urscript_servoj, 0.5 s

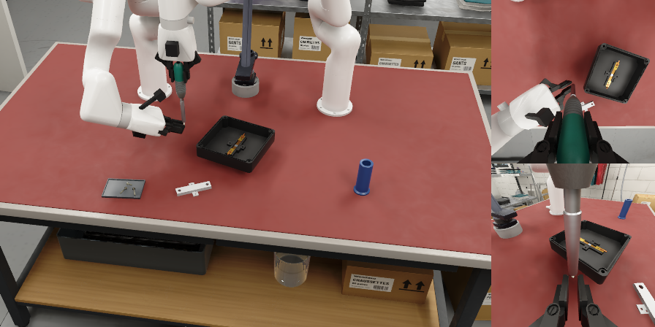R joints 6 20 -10 127 56 85 -152, 410 -156 877, -39 82 -43, 91 43 0, 12. L joints 54 19 0 80 0 81 -126, 398 -132 1058, 0 0 -100, 0 100 0, 30. Camera 1718 254 1869, -76 -11 -64, -15 99 0
servoj([0.1111, 0.3482, -0.1669, 2.2149, 0.9727, 1.4854, -2.6542]) # right
rq_move(221) # right
servoj([0.9357, 0.3362, 0.0062, 1.4044, -0.0063, 1.4052, -2.1999]) # left
rq_move(170) # left

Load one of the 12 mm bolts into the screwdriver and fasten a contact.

servoj([0.0812, 0.4090, -0.2348, 2.1242, 0.9212, 1.5669, -2.6773]) # right
servoj([0.9314, 0.3038, 0.0052, 1.4444, -0.0059, 1.3975, -2.2051]) # left
rq_move(254) # left
